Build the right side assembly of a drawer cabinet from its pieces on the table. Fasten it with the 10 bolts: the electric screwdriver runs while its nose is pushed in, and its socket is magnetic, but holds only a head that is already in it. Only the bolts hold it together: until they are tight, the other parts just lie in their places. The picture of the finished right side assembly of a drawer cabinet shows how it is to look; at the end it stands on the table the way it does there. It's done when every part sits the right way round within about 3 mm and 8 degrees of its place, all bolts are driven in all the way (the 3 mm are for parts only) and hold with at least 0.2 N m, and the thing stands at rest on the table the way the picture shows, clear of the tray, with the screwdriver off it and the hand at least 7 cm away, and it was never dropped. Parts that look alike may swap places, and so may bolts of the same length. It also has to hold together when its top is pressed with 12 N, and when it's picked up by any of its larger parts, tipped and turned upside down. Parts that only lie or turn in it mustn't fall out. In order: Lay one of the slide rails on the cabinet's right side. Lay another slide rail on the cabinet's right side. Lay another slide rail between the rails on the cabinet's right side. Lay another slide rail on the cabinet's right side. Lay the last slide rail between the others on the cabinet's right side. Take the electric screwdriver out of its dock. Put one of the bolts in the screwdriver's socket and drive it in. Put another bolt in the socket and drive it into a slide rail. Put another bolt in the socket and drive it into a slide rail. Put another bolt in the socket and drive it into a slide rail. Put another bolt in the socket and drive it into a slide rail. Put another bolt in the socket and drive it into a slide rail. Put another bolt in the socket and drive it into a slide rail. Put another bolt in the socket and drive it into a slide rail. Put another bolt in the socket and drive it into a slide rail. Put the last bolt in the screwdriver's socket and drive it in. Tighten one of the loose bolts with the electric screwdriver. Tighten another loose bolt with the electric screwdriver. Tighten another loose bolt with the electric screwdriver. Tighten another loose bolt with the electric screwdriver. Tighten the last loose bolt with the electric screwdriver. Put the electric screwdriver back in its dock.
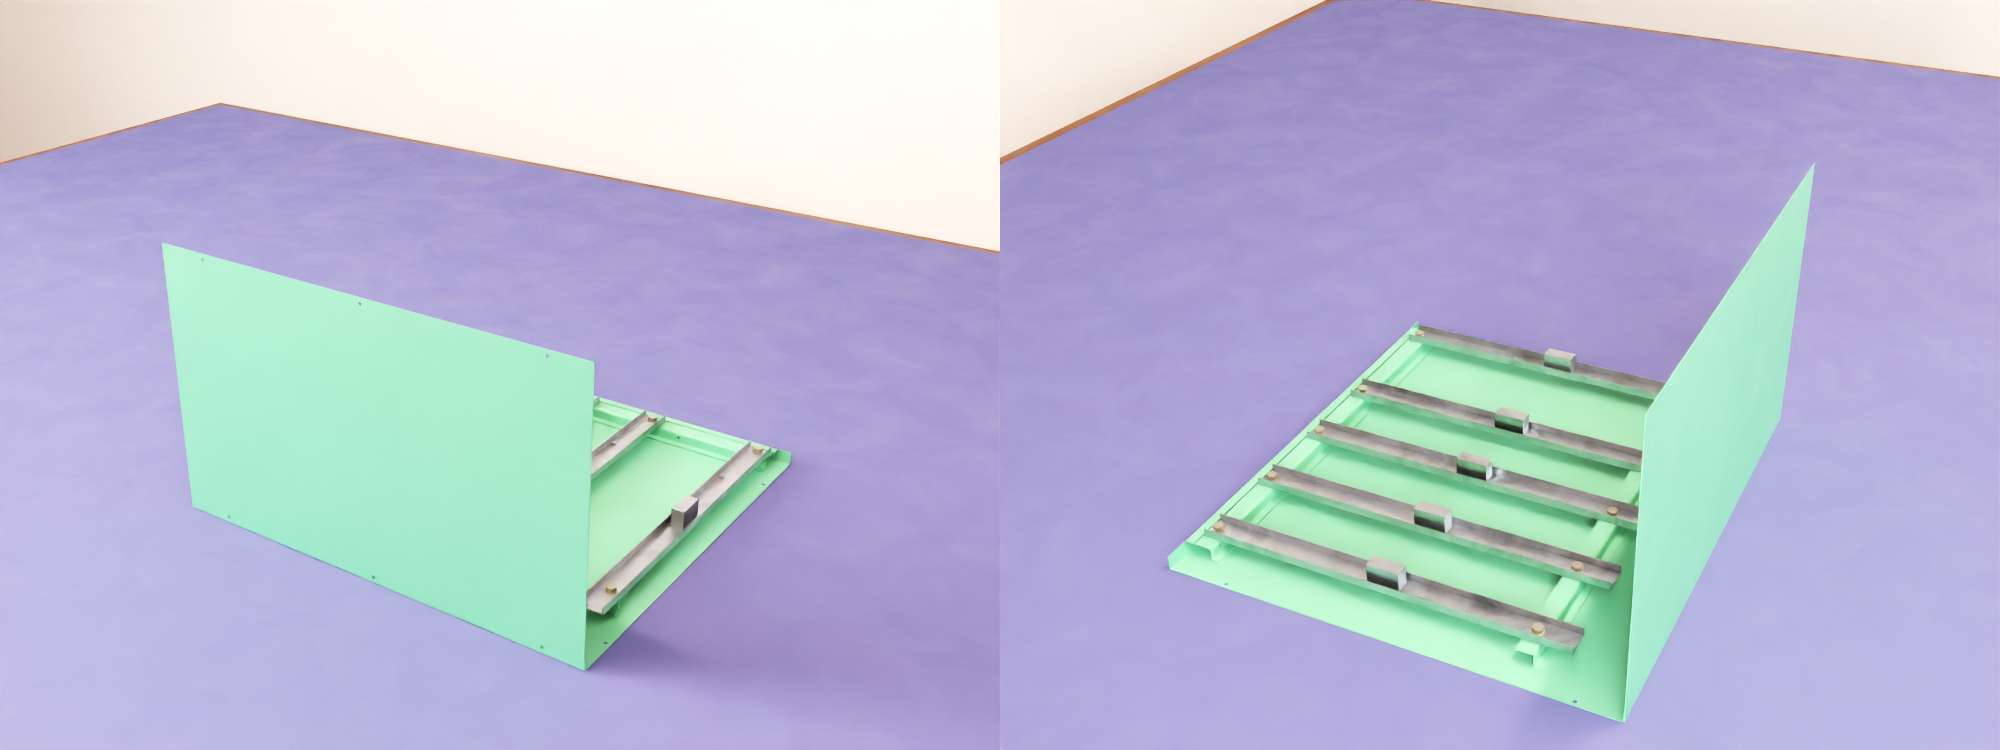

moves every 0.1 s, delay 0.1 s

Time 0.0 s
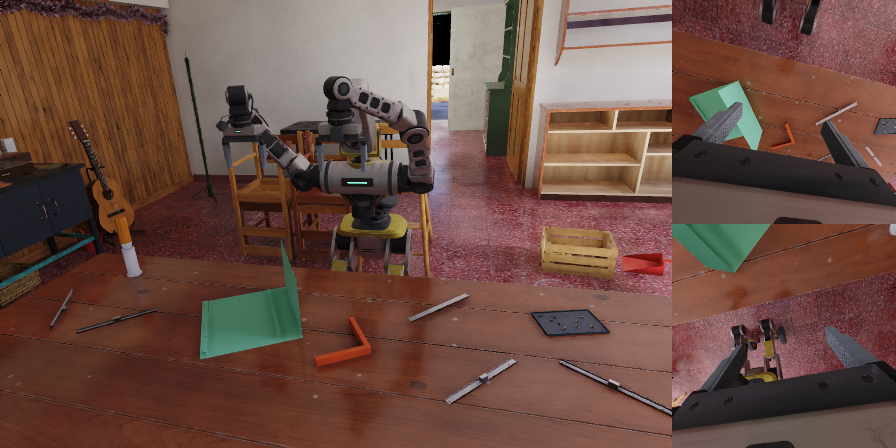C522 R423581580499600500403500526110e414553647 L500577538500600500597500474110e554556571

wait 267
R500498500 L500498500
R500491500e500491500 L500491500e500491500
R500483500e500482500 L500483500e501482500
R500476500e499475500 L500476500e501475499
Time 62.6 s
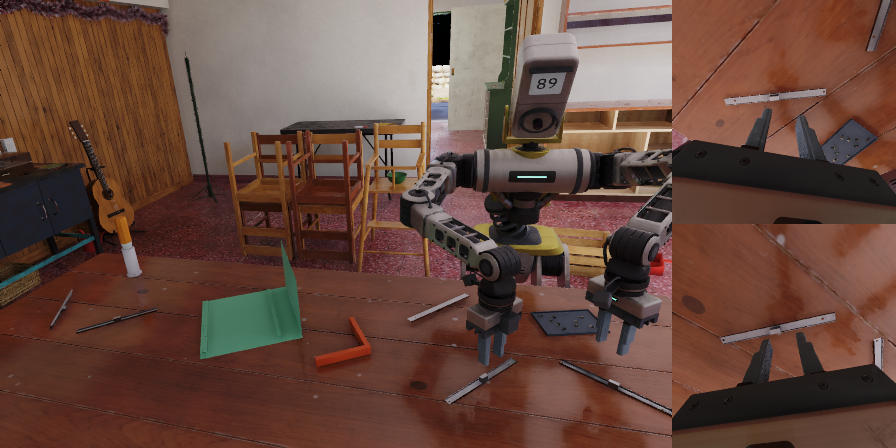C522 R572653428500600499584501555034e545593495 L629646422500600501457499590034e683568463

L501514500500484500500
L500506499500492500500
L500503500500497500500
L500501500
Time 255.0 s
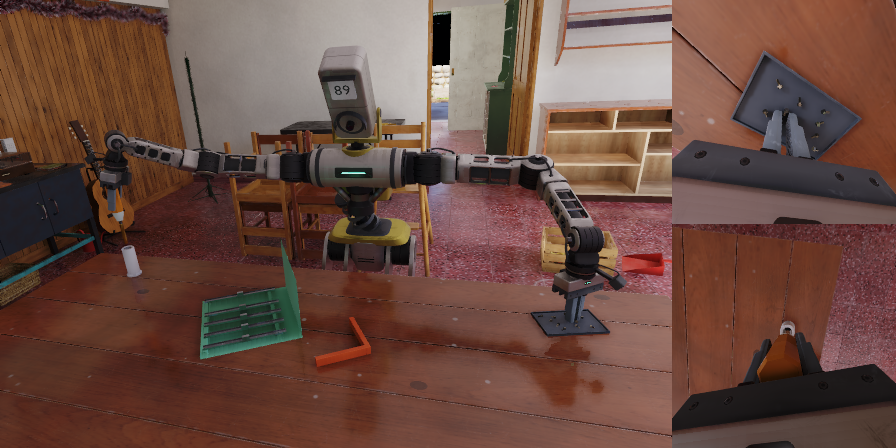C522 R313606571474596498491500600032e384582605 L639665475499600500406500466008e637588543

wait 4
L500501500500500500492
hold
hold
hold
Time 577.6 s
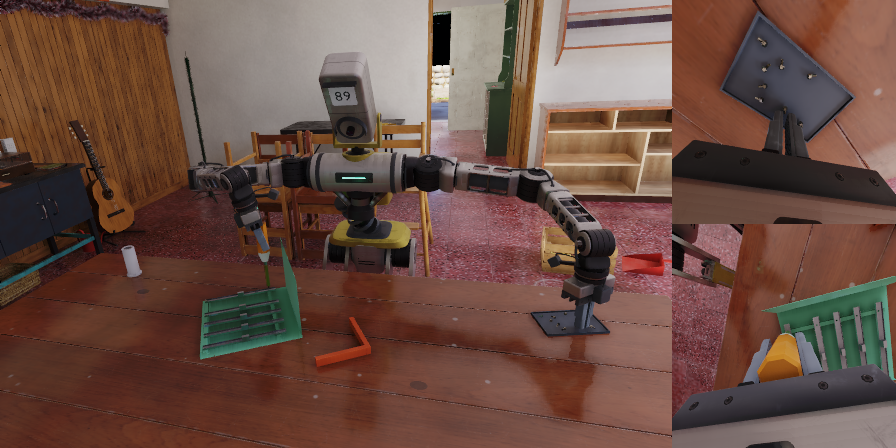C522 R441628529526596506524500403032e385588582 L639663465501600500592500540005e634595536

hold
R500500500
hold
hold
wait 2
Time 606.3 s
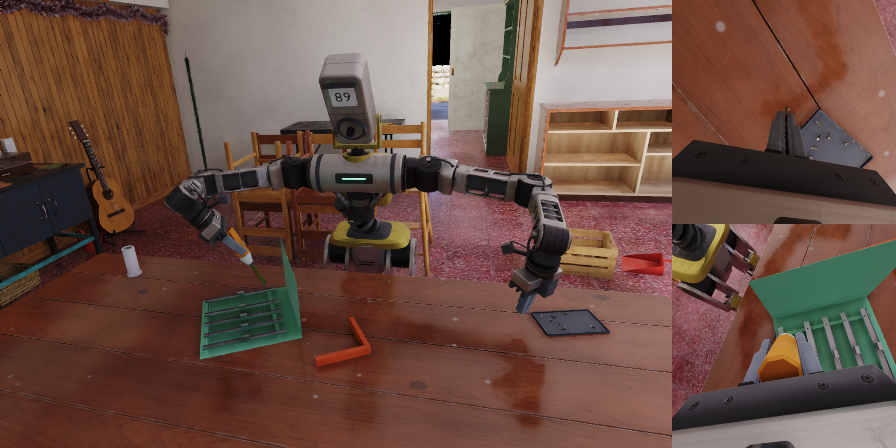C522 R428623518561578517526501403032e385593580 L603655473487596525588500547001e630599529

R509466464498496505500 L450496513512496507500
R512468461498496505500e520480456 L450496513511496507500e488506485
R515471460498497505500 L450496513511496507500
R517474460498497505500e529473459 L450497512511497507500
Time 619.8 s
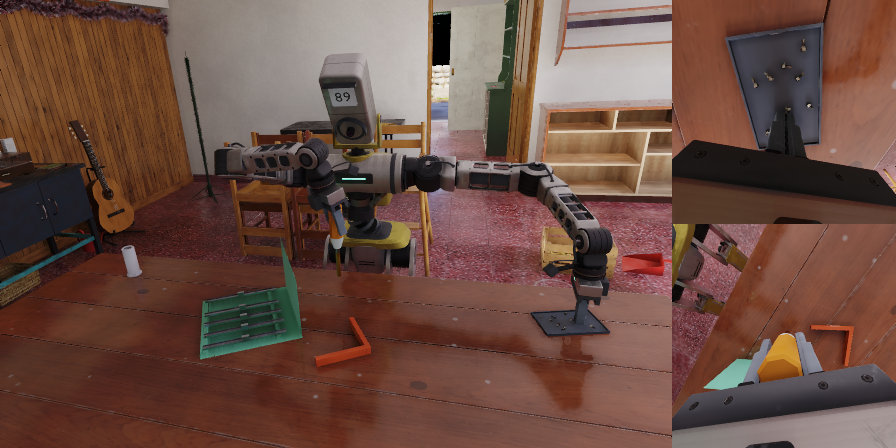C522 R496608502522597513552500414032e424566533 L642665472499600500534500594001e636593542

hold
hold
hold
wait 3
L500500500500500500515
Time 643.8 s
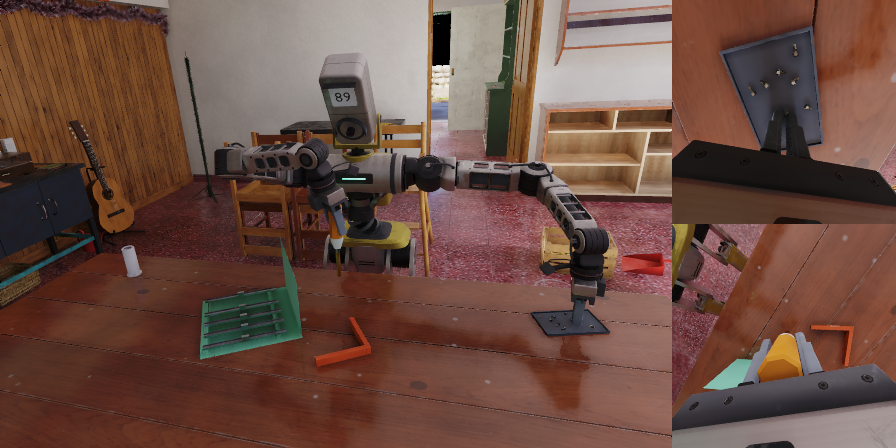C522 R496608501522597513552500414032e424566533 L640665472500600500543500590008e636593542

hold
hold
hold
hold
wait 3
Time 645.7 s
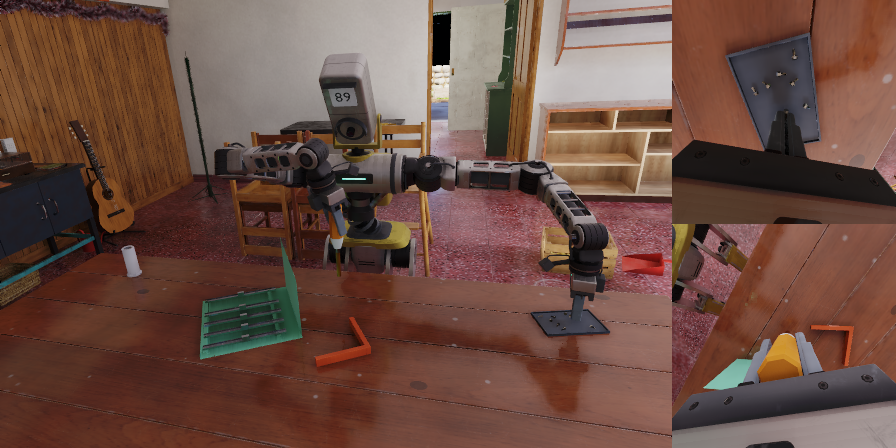C522 R496608501522597513552500414032e424566533 L637661473498600500543501590002e637591544

L452490508505503509500
L449493509505503511500
L448494510506503512500
L448495510507504512500
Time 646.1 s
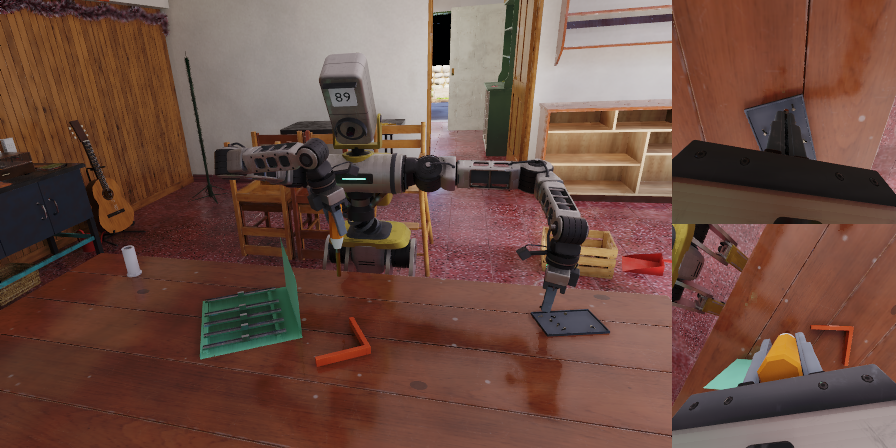C522 R496608501522597513552500414032e424566533 L616656476485599507547501588002e636592543

L448496509507504512500
L449496509507503512500
L449495510507503512500
L449496510507504511500
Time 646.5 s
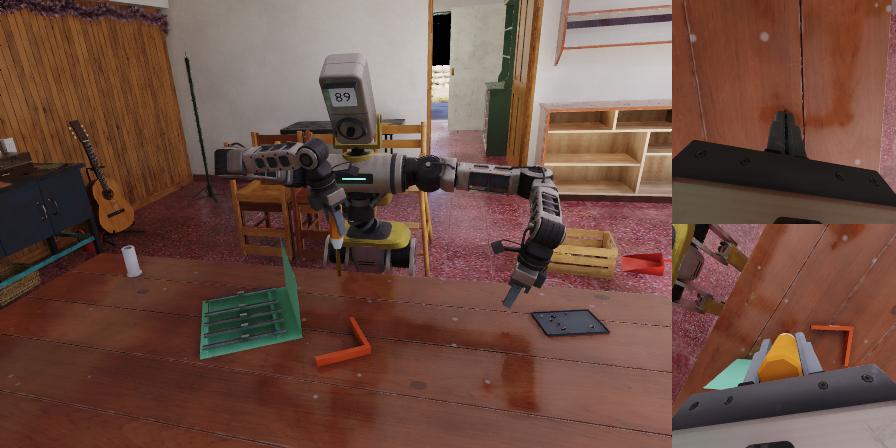C522 R496608501522597513552500414032e424566533 L597655480471594517551500586002e635596539

L449497510507504511500
L449497510507503511500
L449497510507503512500
L448497509507504512500e487515482
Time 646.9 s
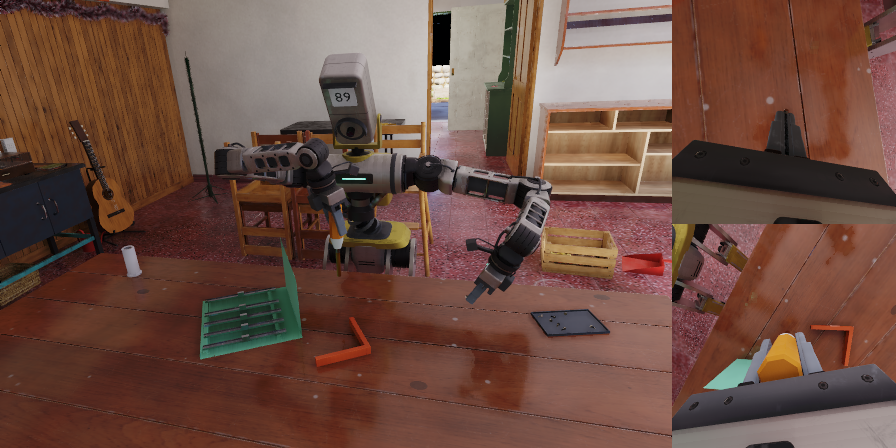C522 R496608501522597513552500414032e424566533 L574653485457586529556500583002e631602533

L449497509507504511500
L450496509508503510500
L450496509508503511500
L450496509508503511500
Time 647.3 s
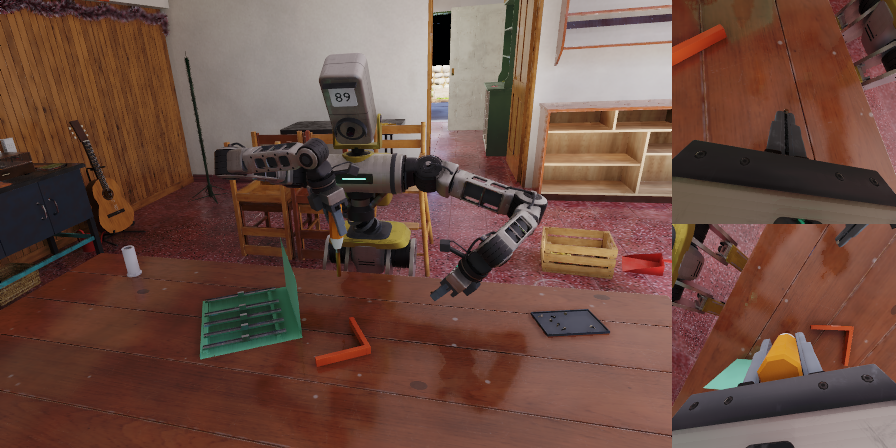C522 R496608501522597513552500414032e424566533 L550651489445572542561500579002e622612523

L450496509508503510500
L450496509508503510500
L450496509508503510500
L450497510508503510500
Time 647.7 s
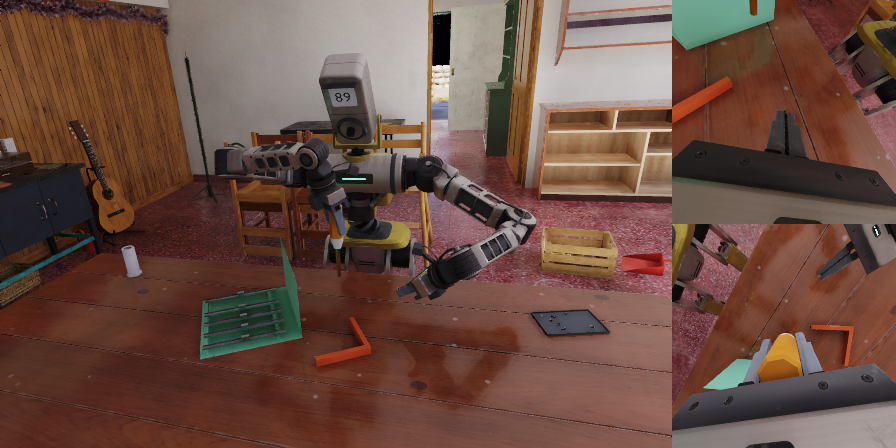C522 R496608501522597513552500414032e424566533 L531650493438559552564500577002e614619517

R500498500 L450497510509503510500
R500494500 L452497510509504510500
R500488500 L454497508509504510500
R499481500 L460497507508503510500
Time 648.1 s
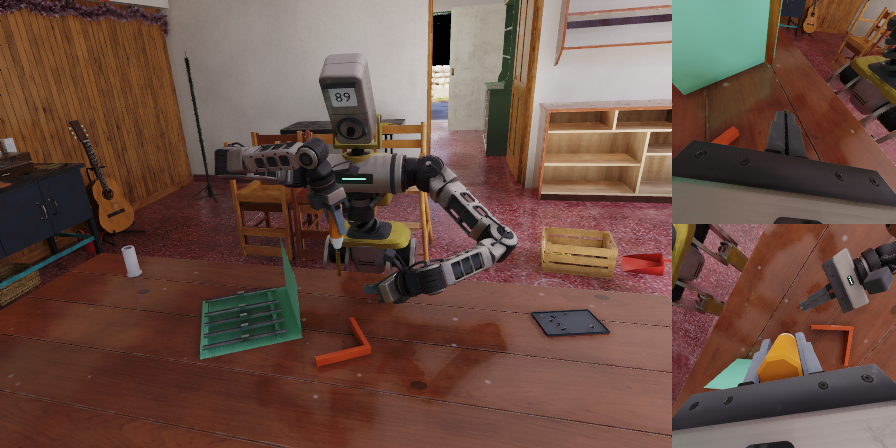C522 R496607501522597513552500414032e424566533 L509649497434542562568499573002e599628511

R499480500 L468497506508502508500
R500497500 L479497504506501506500
R501516500 L488499502504501504500
R500519500 L495500501
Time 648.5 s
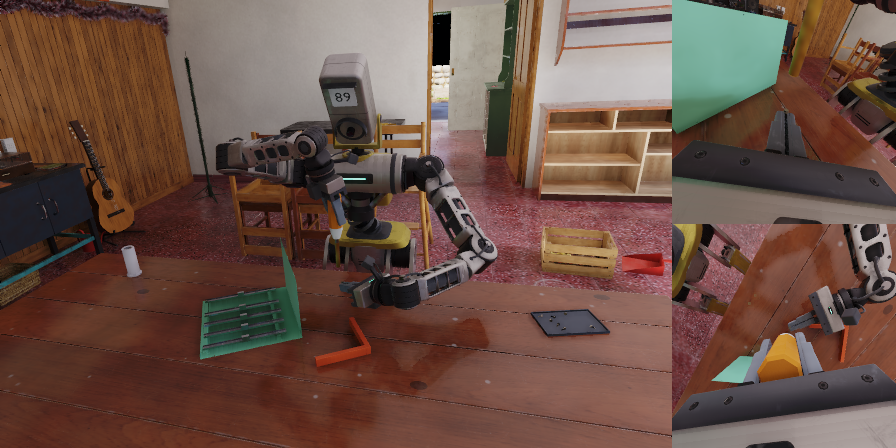C522 R496602501522597513552499414032e425564534 L495647500433526569571500570002e587633509

R500511500
R500504500 L500499500
R500502500
R500500500 L500500500
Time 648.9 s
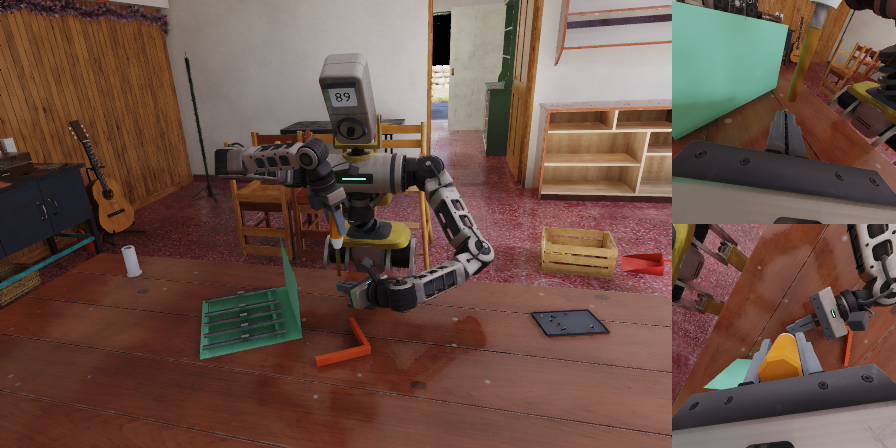C522 R496608501522597513552500414032e424566533 L494647500432524570572500570002e586634509

hold
hold
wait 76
R500500500
R500501500
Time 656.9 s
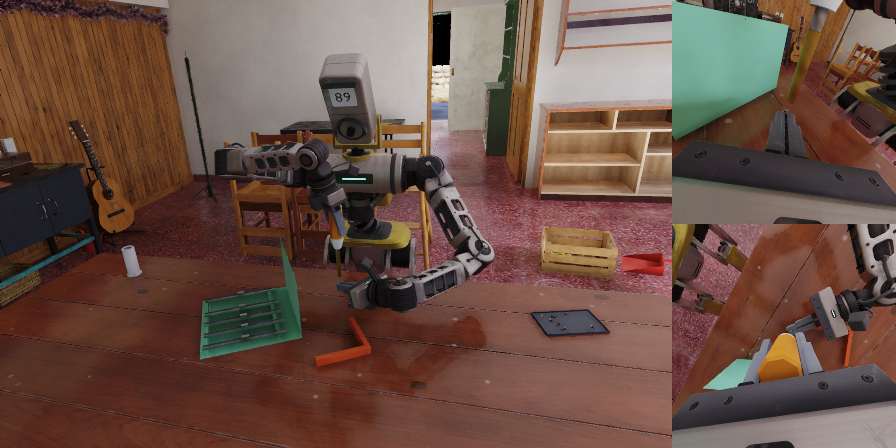C522 R496608501522597513552500414032e424566533 L494647500432524570572500570002e586634509

R499502500
R499501500
R500501500
R500501500
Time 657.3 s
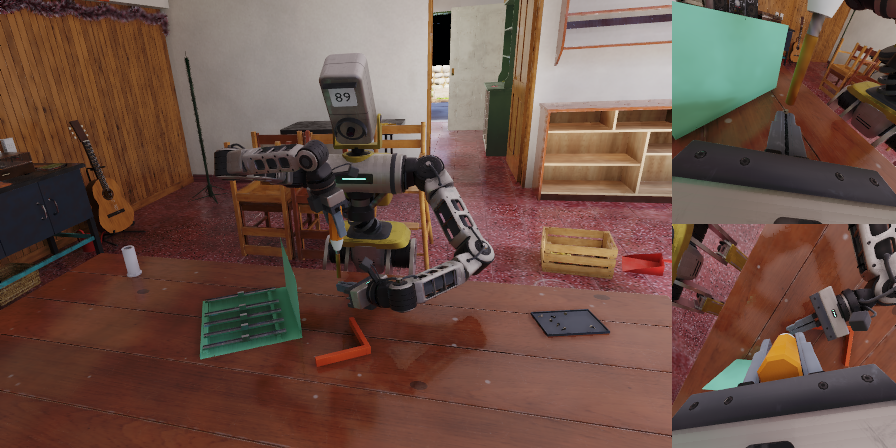C522 R496609501522597513552500414032e423567533 L494647500432524570572500570002e586634509

R500501500
hold
R500501500
hold
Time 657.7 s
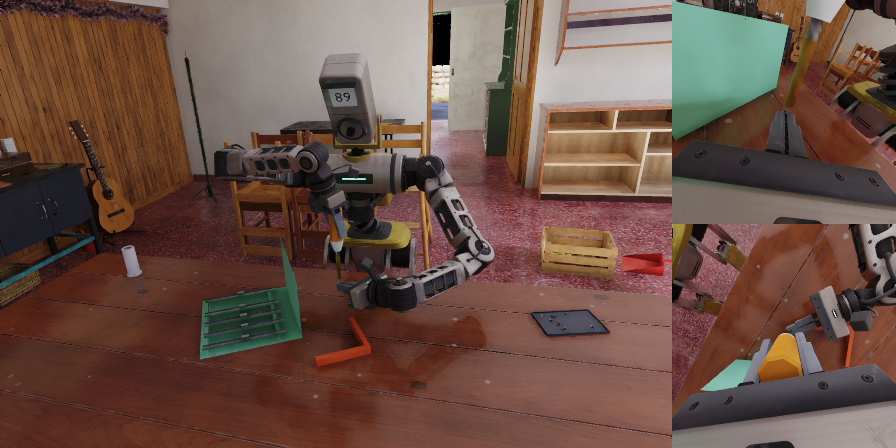C522 R496610501522597513552500414032e423567533 L494647500432524570572500570002e586634509

R499501500
hold
R500501500
hold
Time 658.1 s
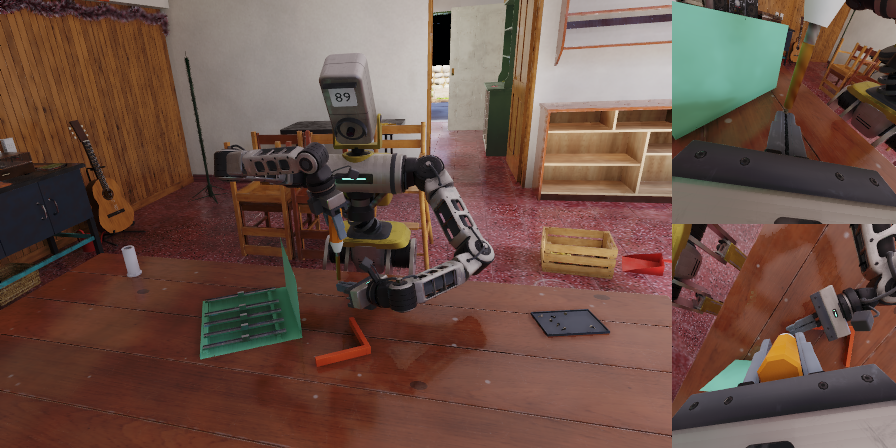C522 R496611501522597513552500414032e423568533 L494647500432524570572500570002e586634509

R500501500
hold
R500501499
R500501499
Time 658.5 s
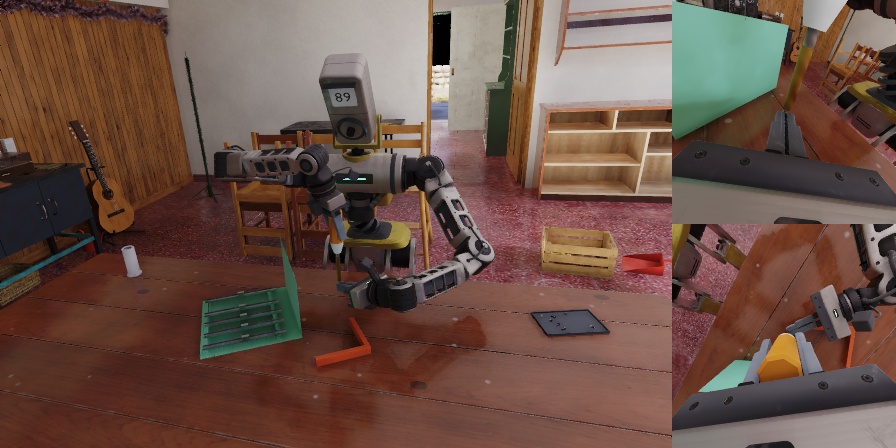C522 R496611501522597513552500414032e423568533 L494647500432524570572500570002e586634509

hold
R499500500
R499501500
R500501500
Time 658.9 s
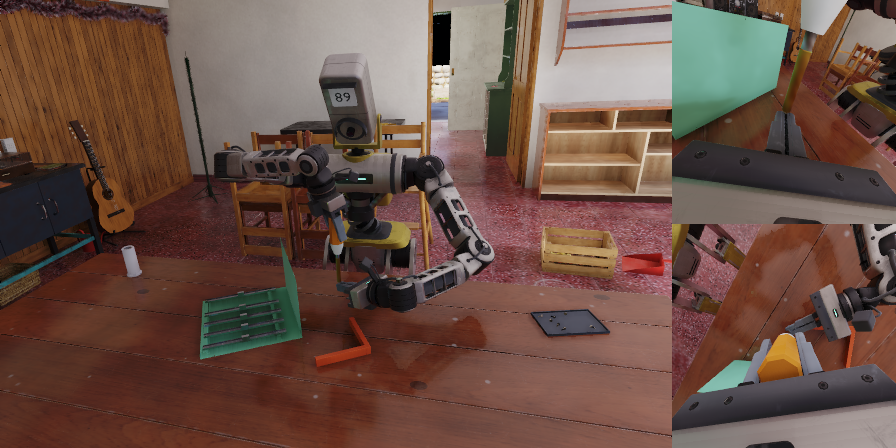C522 R496612501522597513552500414032e423568533 L494647500432524570572500570002e586634509

R500501500 L500499500
R500501500
hold
R500499500 L500499500500500500500
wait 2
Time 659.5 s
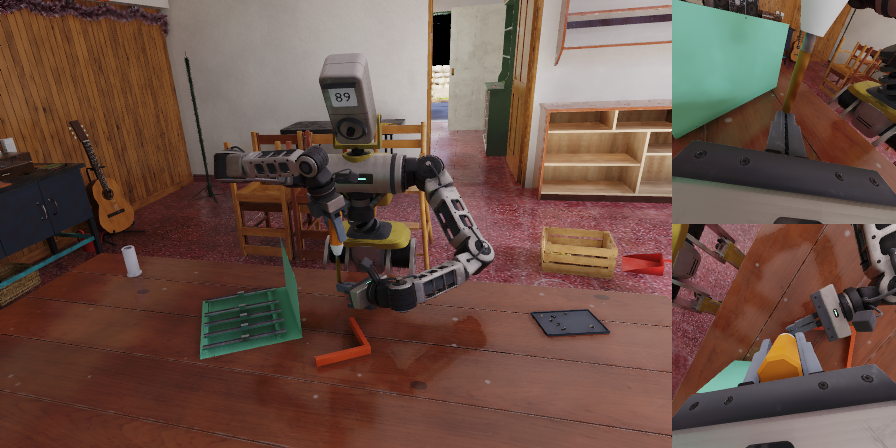C522 R496612501522597513552500414032e423569533 L494647500432525569572499570002e586634509

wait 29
R499500499
hold
hold
hold
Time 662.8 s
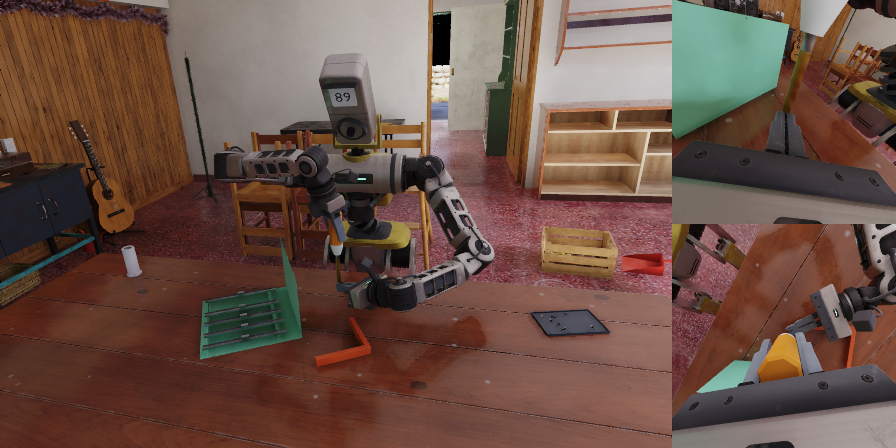C522 R495612501522597513552500414032e423569533 L494647500432525569571499570002e586634509

hold
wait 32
R499501500
R500503500
R500504501
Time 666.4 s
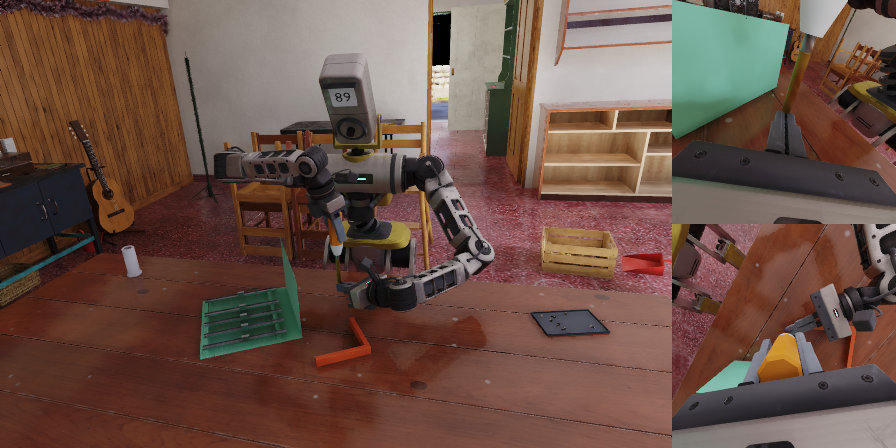C522 R495613501523596513552500414032e423569533 L494647500432525569571499570002e586634509

R500505501
R500505500
hold
hold
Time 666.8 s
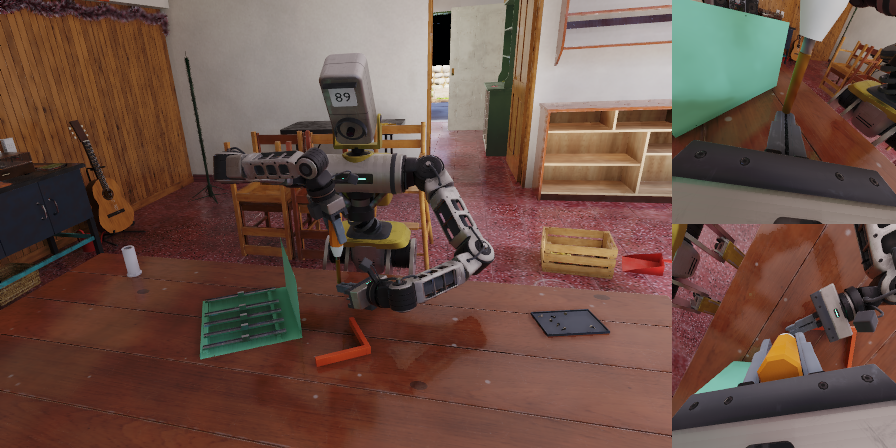C522 R495614501523597513552499414032e423569533 L494648500433525569572499570002e586634509

hold
R501501500
R501498500
R500496500
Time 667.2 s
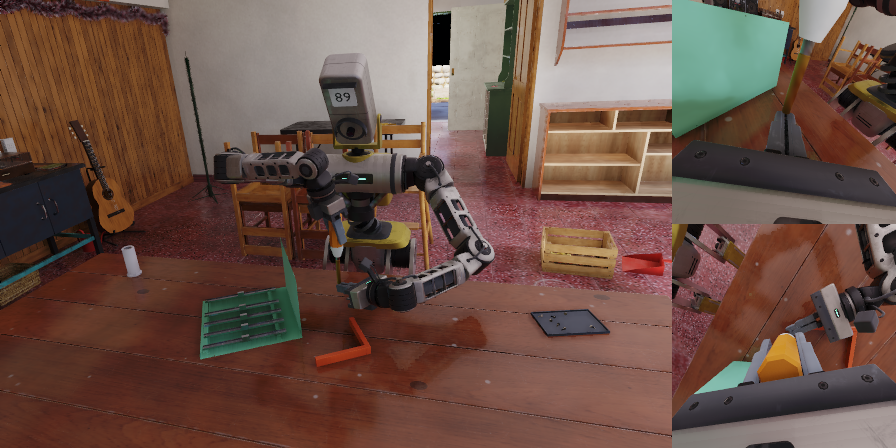C522 R496614501522597514552500414032e423569533 L494648500433525569572499570002e586634509

R500496500
hold
hold
R500499500
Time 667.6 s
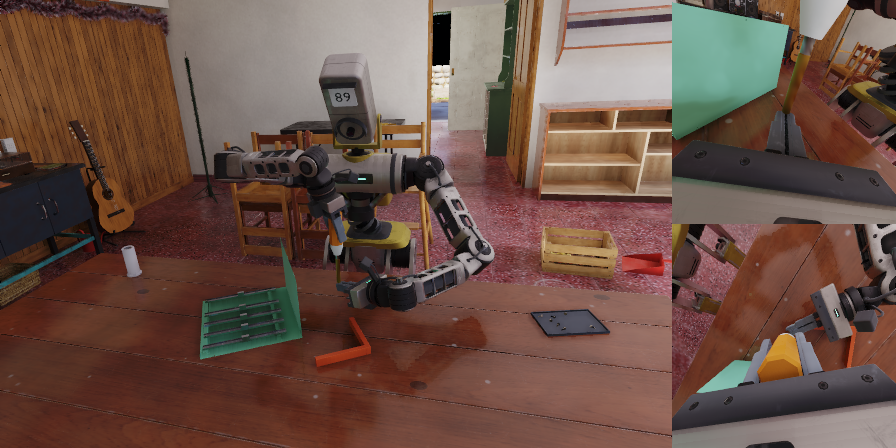C522 R496612501522597513552500414032e423569533 L494647500432524570572500570002e586634509

hold
hold
hold
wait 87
L500501500500500500514
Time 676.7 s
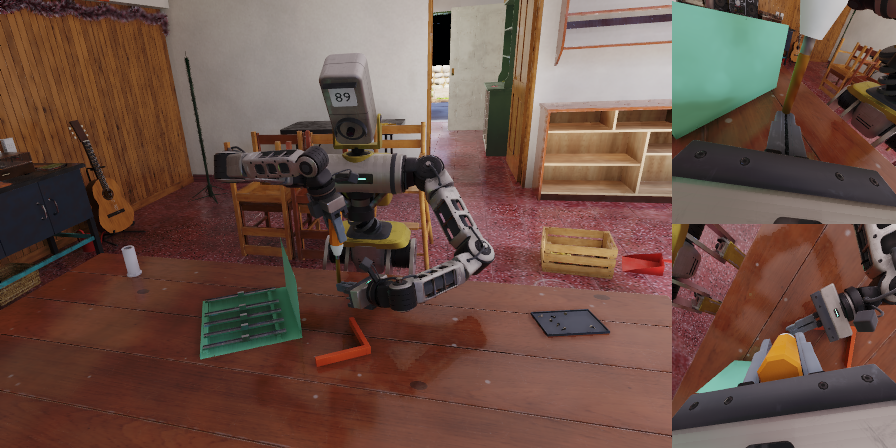C522 R496613501522597513552500414032e423569533 L494647500432524570572499570002e586634509

L500501500500500500512
hold
hold
R500498500 L501499500
R500493500 L504498497
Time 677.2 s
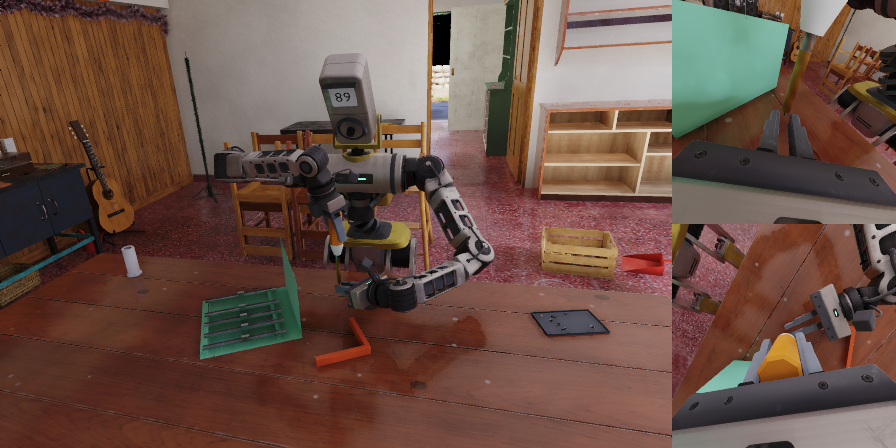C522 R496612501522597513552500414032e423568533 L494647500432524570572499570014e586634509

R499485500 L507498494
R497475500500501500500 L509499494498500499500
R494466499500503500500 L514500495496499497500
R486460499500506500500 L525500494494499494500
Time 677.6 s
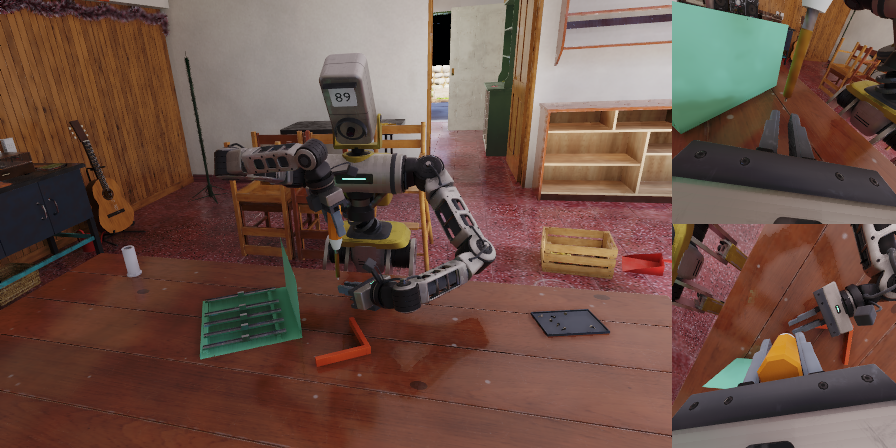C522 R495605501522597513551500414032e424564534 L497647498433526569571500570014e588633509

R477460499500508500500 L535501492493498492503
R468464500500508500500 L543501491492498491500
R462470500500508500500 L548502490491498491495
R458477499500509500500 L550502490491498491500
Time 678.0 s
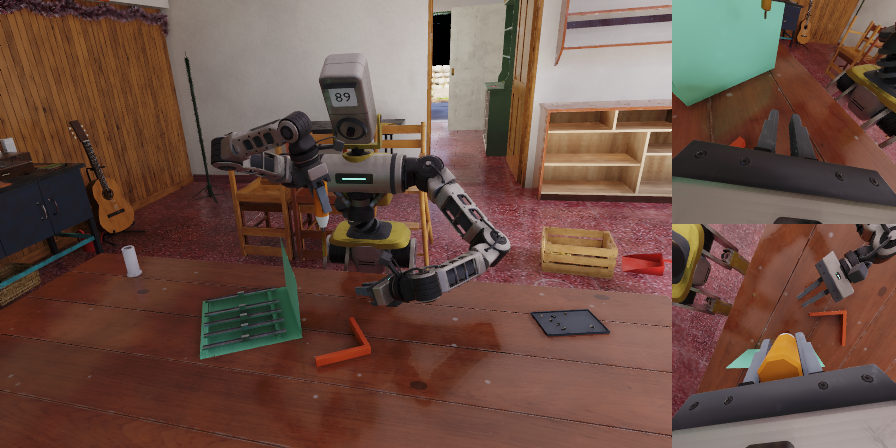C522 R484589500524597510541500409032e418559541 L513647494435542563569499572017e602626511

R455483498500509500500 L550503490492498491500
R452488498500508500500 L550503489492498491500
R451492498500508500500 L551503489492499490500
R452497498500508500500e481500521 L551502489492499490500
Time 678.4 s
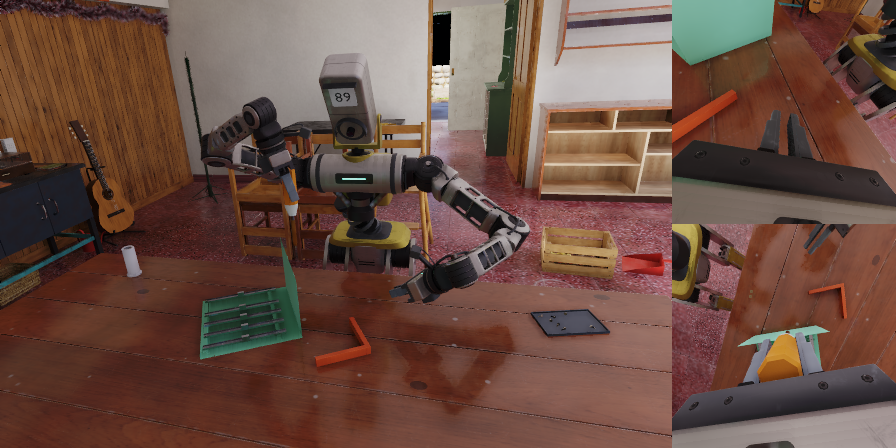C522 R466583500525597507530500405032e411559547 L532649490438556555567500574012e612620515

R452501498500508500500 L551503489491498490500
R452505499500509501500 L551503490491498490500
R452509499500509501500 L551503490492498490500
R453512497500508500500e485509517 L551503489492498490500
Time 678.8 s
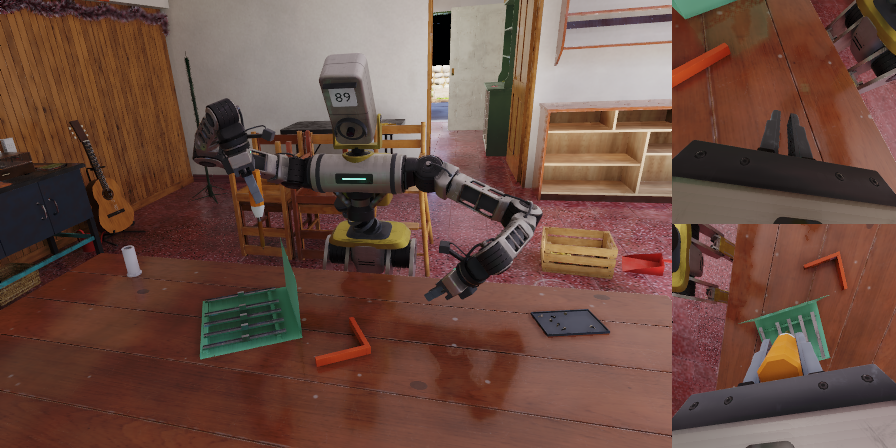C522 R443584499525597504516500401032e400562557 L557650484447573544564500576012e623611523

R454515497500508500500 L551503490492498490500
R456519497500509500500 L551503490492498490500
R459523498500509500500 L551504490493498490500
R461527498500508500500 L551504489493498490500
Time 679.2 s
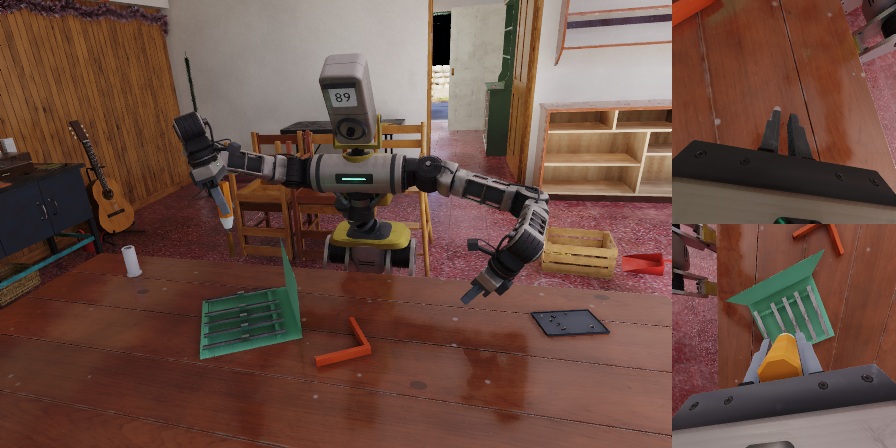C522 R423592498526596501503500400032e395568563 L579651480457584533562500579012e629604530

R464530499500508501500 L552503489492498490500
R468535499500509501500 L552503489492498490500
R473538499500509500500 L552504489492498489500
R480540499500508500500 L552504489492498489500
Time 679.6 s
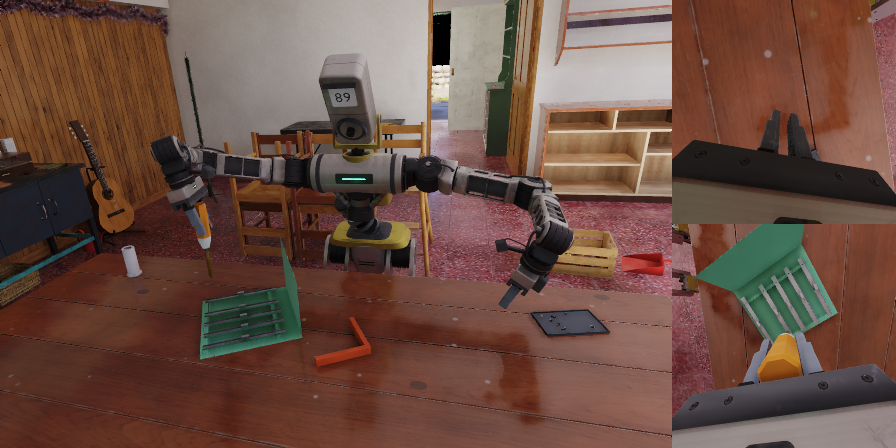C522 R409604498526597498492500400032e391573567 L599652476468592523560500580012e632601533

R486539500500507500500 L552504489493498489500
R492535500500505500500 L552504489493498489500
R496528500500503500500 L551505489492498489500
R500517500 L550506490492498489500
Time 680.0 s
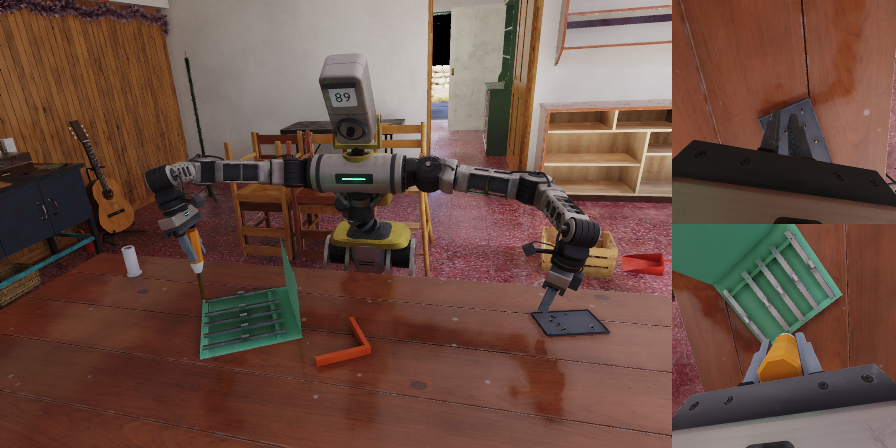C522 R402623497525597495481500402032e388581572 L624654470484598511557500582012e634597537

R500509500e500499501 L547506491493498490500
L541507492494498491500
R500500500 L530508494496499493500
L516508497498499496500
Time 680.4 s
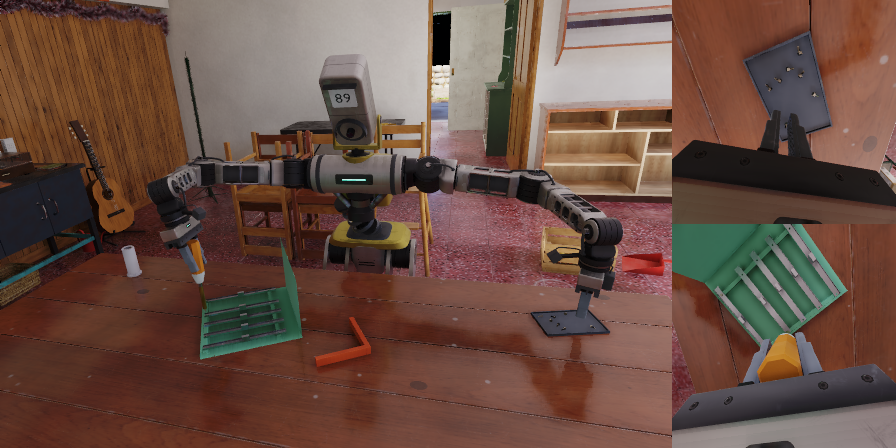C522 R402627497525597495481500402032e388581572 L643657466498600501554500584012e634598537

L506507499
L502504500
L500502500
hold
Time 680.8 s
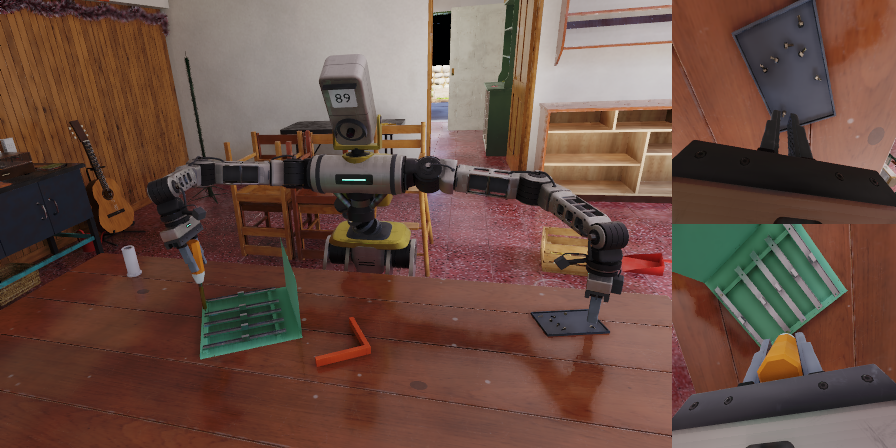C522 R402627497525597495481500402032e388581572 L645660466500600500554500584012e634598537

hold
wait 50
R500500500
R500502500
R500502500
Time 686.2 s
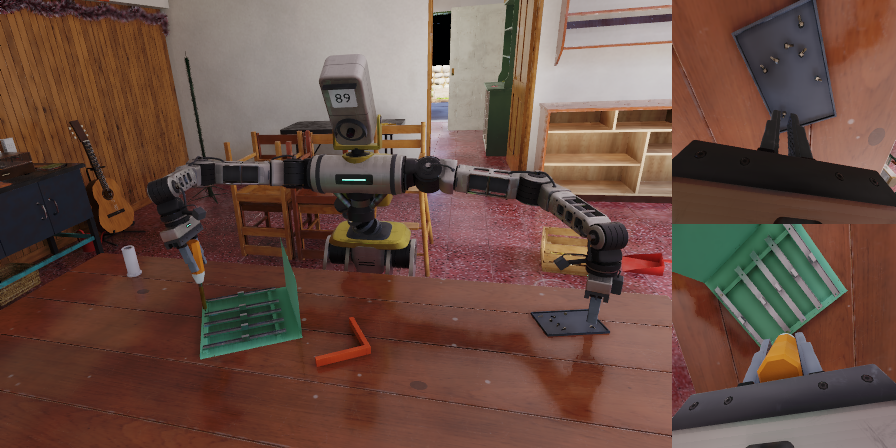C522 R402627497525597495481500402032e388581572 L645660466500600500554500584012e634598537

R500501500
hold
hold
hold
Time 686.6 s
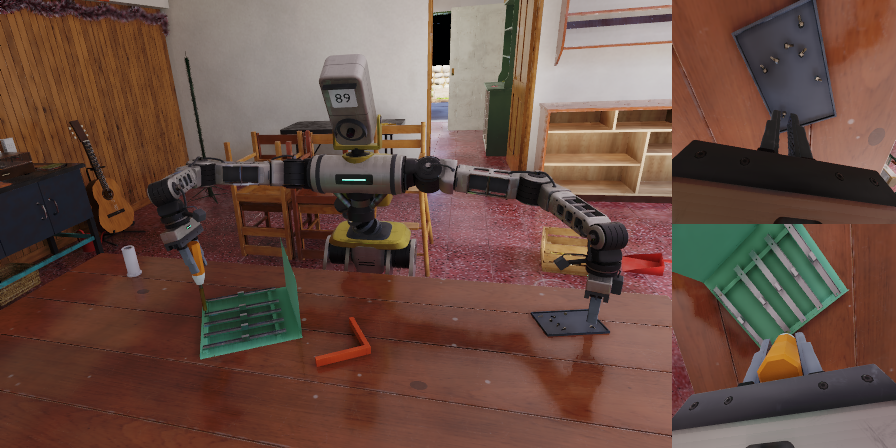C522 R402628497525597495481500402032e388581572 L645660466500600500554500584012e634598537

hold
Re499506499
hold
hold
R500499500
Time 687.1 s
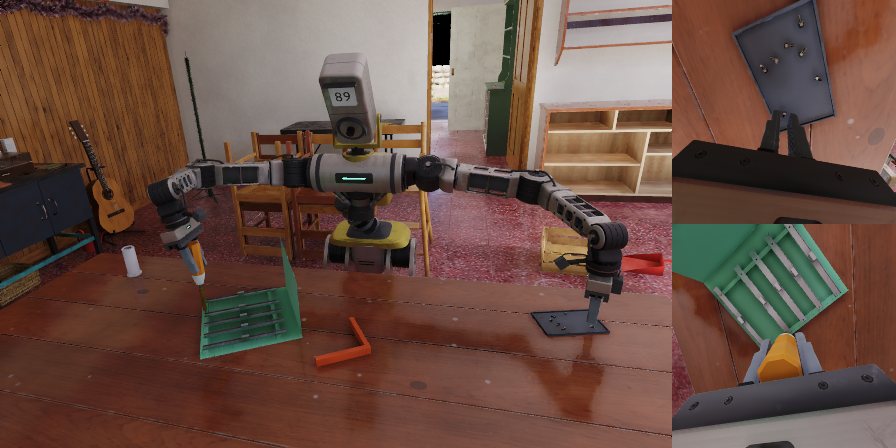C522 R402628497525597495481500402032e388583572 L645660466500600500554500584012e634597537

hold
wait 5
R500500500
R500501500
R500502500
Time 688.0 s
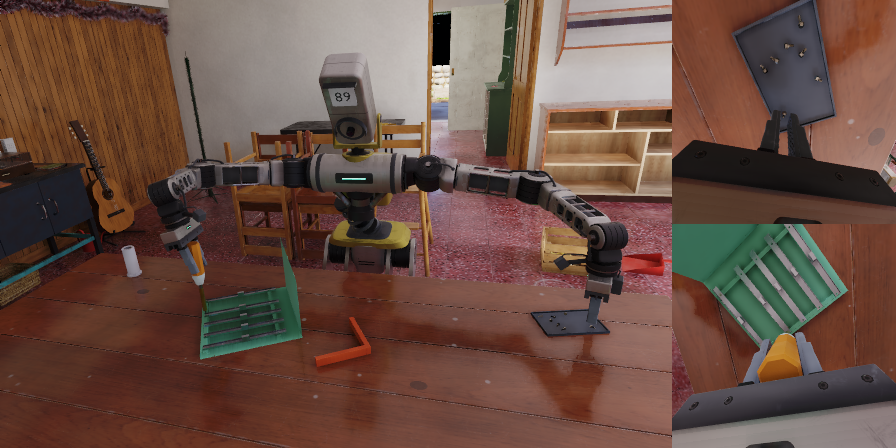C522 R402628497525597495481500402032e388583572 L645660466500600500554500584012e634597537

R499502500
hold
R500501500
hold
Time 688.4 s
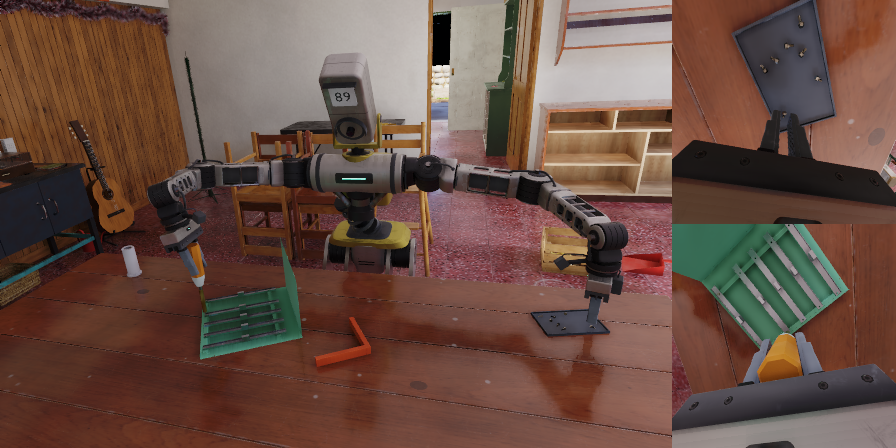C522 R402629497525597495481500402032e388583572 L645660466500600500554500584012e634597537

R500501501
R500501501
R500501500
R500501500
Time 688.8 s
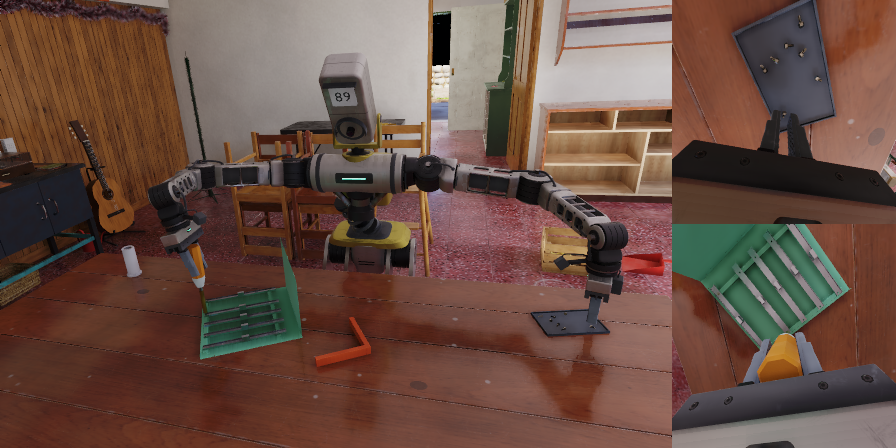C522 R402630497525597495481500402032e387584572 L645660466500600500554500584012e634597537

hold
R499501500
hold
R500501500
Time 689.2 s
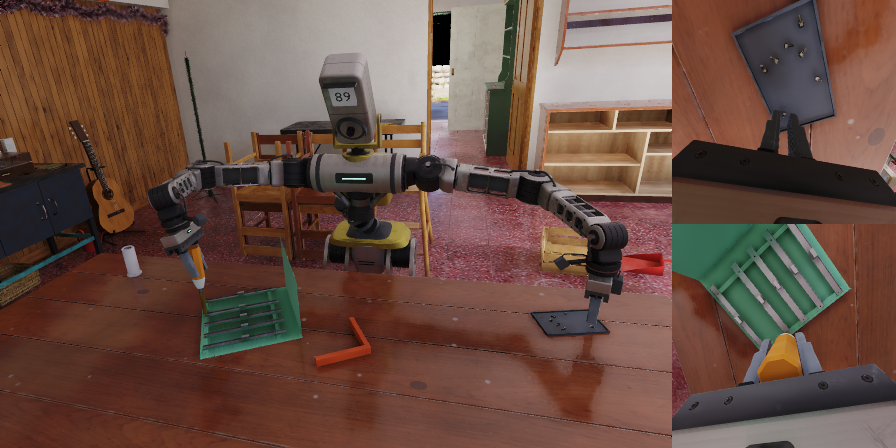C522 R402631497525597495481500402032e387584572 L645660466500600500554500584012e634597537

hold
R500501500
hold
R500501500
R500502500
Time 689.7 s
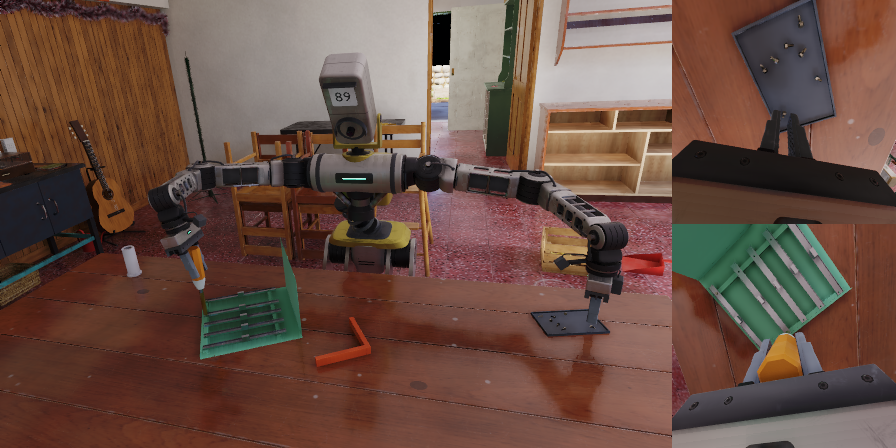C522 R402631497526597495481500402032e387584572 L645660466500600500554500584012e634597537

R500499500
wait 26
R500499501
R499500501
R499500501
hold
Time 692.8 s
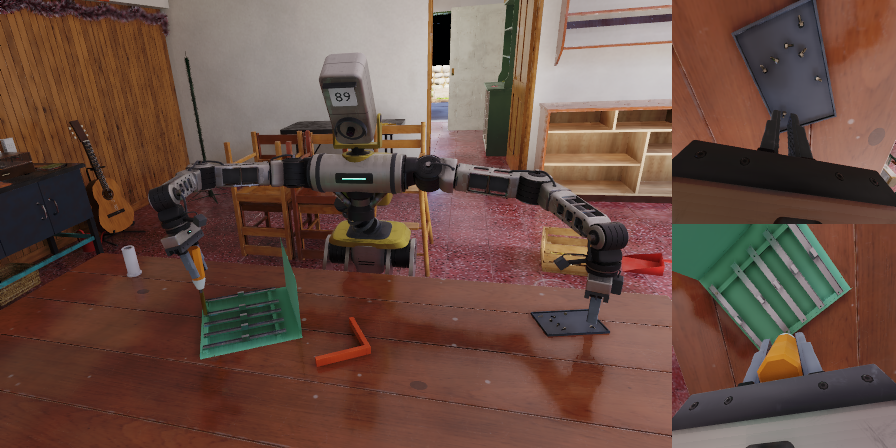C522 R402631497526596494481499402032e387584572 L645660466500600500554500584012e634597537

R500500501
hold
hold
hold
Re500505499
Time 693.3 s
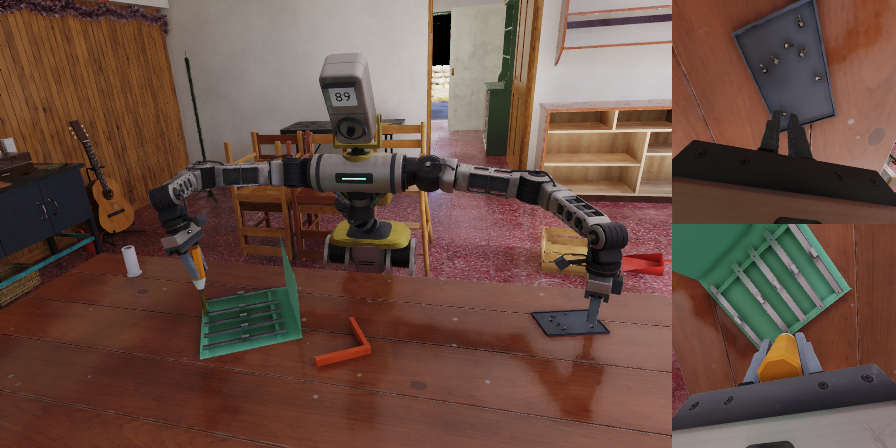C522 R402631497526596494481499402032e387584573 L645660466500600500554500584012e634597537

hold
hold
hold
hold
